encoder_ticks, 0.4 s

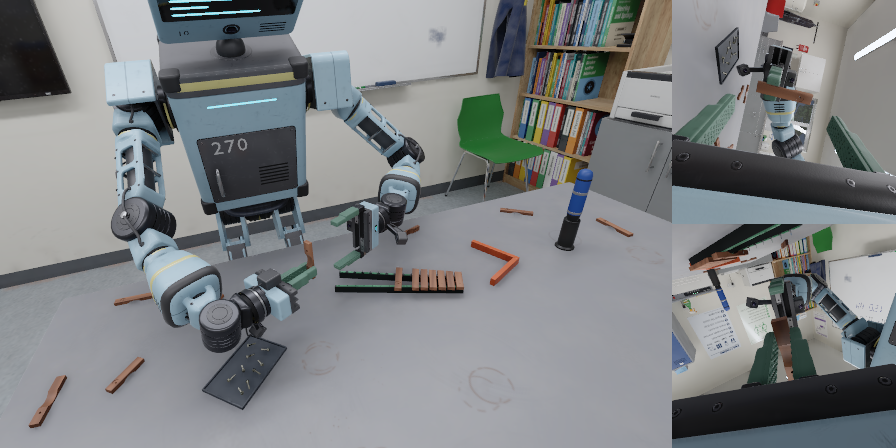R joints 75 7 -64 39 141 -88 -106, 491 46 134, -48 88 -1, -88 -48 -1, 15. L joints 27 48 -34 112 141 -23 -9, 448 133 153, 48 -88 0, 1 1 100, 105. Torso joints 449. Base. Camera 1097 -61 585, -84 25 -49, 32 95 -7
2901,2122,1317,2497,3655,1048,837,15,2351,2596,1665,3320,3653,1784,1941,105,449,0,0,2048

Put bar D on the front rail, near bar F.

2887,2108,1333,2512,3642,1067,852,8,2385,2561,1638,3306,3614,1799,1968,105,450,0,0,2048
